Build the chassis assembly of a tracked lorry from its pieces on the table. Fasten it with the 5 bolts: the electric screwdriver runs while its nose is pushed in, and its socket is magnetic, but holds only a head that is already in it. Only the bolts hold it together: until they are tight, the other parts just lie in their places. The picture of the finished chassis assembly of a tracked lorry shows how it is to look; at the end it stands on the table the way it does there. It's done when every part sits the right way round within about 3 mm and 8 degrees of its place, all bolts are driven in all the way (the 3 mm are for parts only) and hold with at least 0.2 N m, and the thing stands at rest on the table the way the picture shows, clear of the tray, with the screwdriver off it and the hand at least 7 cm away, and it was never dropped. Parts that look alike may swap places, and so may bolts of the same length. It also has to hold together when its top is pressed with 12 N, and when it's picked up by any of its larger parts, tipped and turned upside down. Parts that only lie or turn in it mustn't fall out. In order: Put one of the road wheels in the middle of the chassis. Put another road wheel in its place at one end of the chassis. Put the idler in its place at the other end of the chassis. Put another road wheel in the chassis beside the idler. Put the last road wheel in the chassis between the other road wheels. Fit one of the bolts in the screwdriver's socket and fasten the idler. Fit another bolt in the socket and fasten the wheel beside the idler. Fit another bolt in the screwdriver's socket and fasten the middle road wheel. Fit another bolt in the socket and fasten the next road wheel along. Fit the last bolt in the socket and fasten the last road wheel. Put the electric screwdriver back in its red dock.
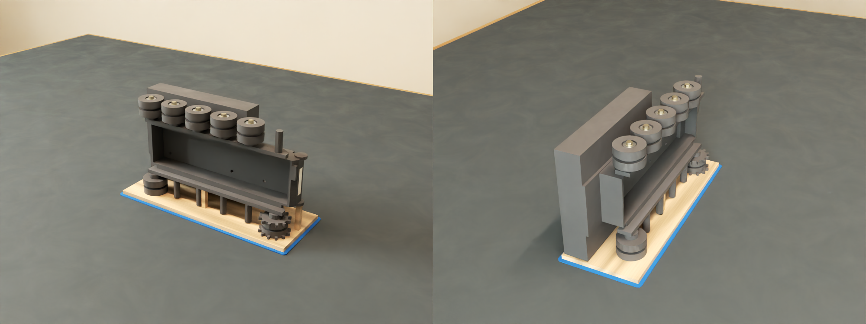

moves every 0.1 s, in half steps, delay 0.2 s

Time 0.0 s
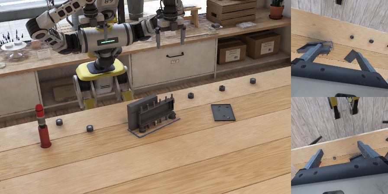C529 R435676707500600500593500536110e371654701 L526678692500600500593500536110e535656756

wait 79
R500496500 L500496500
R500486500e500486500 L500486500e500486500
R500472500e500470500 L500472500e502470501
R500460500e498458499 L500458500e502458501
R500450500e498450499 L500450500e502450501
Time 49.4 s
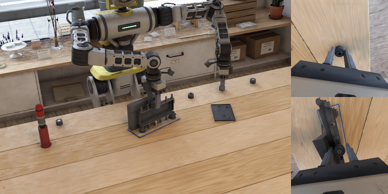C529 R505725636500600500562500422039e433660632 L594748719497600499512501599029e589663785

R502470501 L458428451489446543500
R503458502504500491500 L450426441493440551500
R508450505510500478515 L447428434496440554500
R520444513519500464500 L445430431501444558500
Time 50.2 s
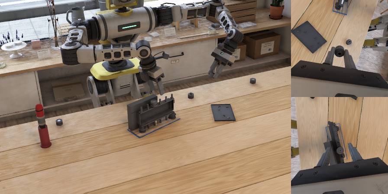C529 R510709640530594515561493421054e423659631 L575720697446579473441487580029e591661781

R554456538531500441500 L445436431521460566500
R555458541531500441500 L444436432524466569500
R556460539531500441500 L444436432526470570500
R557462537529500440500 L443438434528476571500
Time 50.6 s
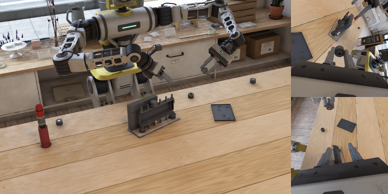C529 R523698649569563535556484418054e413673632 L561704680421548461438440551029e594659770

R557466537529500440500 L442438436530482572500e506502444
R555472533529500445500 L445446442528486566500
R552478529525500452500 L449458450527492558500
R549484527519500464500 L460474467518496543500
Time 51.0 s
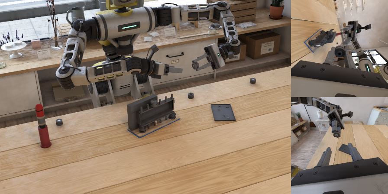C529 R533691656586525544549481415054e414687636 L551693667412517456468410530029e595660761

R543492526511500479500 L479488481509498523500
R533496519 L492496495
R521500511
R510500507 L499500502500500500500
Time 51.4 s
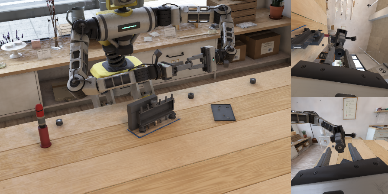C529 R544688661589500545544480413054e425703644 L544688661411499454492402518029e595662753

R503502502500500500460
R500500500501500498460
R500500500500500500460
R499500502500500500490
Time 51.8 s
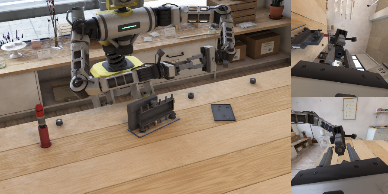C529 R545688662589500545544480413029e426704644 L543688661411499455492402518029e595662754

R499500502500500500490
R500500500500500500490
hold
hold
hold
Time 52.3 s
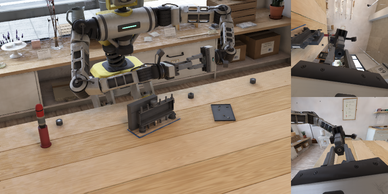C529 R545688662589500545544480413029e426704644 L543688661411499455492402518029e595662754

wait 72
L500500500500500500519
hold
hold
L500500500
L502500501
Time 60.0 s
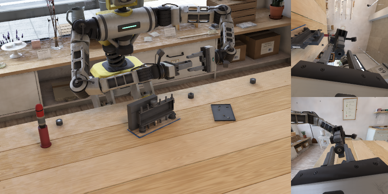C529 R545688662589500545544480413029e426704644 L544688661411499455492402518048e595662754

L505500503
R498500499 L514500507
R495500497 L531502518502500497500
R491500496498500503500 L551508528505500492504
R479502491493500514500 L567518544510500480500e498484539
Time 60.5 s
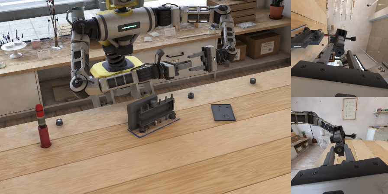C529 R545688662589500545544480413029e426704644 L547688663411500455491402517048e595662756

R469506485487500527500 L577528555516500472500
R463512480478498541500 L581536562519500467500
R461522479473498552500 L582546565521500464500
R460530477470500557500 L583544566521500464500
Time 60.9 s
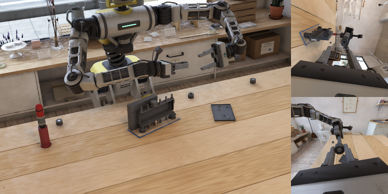C529 R539689659587521544548480415029e420690638 L563694674413521455473404507052e594659765

R460536477469500559500 L585544567521500464500
R461540475471500560500 L585546567522500462500
R463542476471500560500 L584546569522498462500
R462544478469500559500 L584544569521498464500
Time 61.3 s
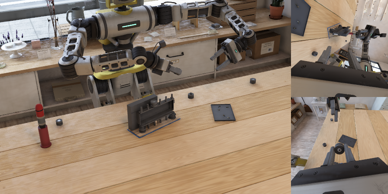C529 R530696654569563535556484419029e421669632 L581703689423550461448415492052e593659774

R464544479469500559500 L584544569521500464500
R465544480469500559500 L584546569522500462500
R469544482470500557500 L584546569521500461500
R475542486473500552500 L583546571520498463500
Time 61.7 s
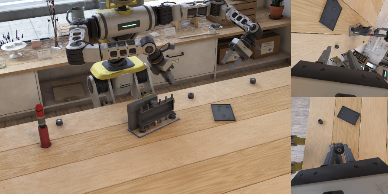C529 R523706649534592517561492421029e432657632 L599713704441575470428434479052e591659779

R480540490479500543500e568474523 L583548571520498463500
R487534494486500529500 L584550569522498462500e495512516
R495524497493500514500 L582550568522498462500
R498512499 L580552567520498463500
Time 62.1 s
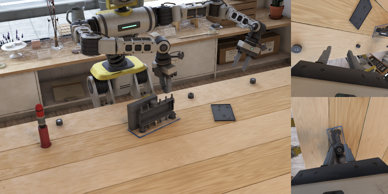C529 R518715647503600502562500422029e445651636 L617724719464592482413460470052e590662783

L577560565520498463500
L569562555517500466500
L554560542514500471500
L531548525510498480500
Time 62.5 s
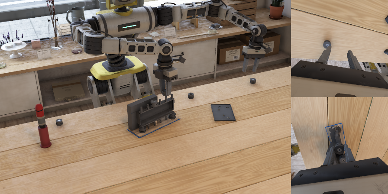C529 R518716647501600501562500422029e447651636 L633736733490599495407489465052e589662785

L514532512505498489500
L506516502
L500506500
hold
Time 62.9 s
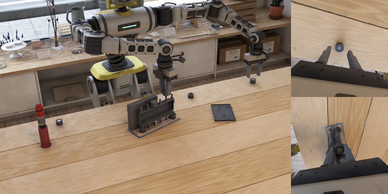C529 R518716647501600501563500422029e447651636 L638743736499600500407500464052e590663784

hold
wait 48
R500502500
R502506501499500502500
R502510501
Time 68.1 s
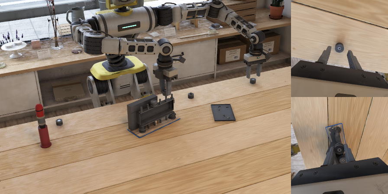C529 R518716647501600501563500422029e447651636 L638743736499600500407499464052e590663784

R500510500
R498512499500496500500
R498516499500486500500
R500518500500478500500
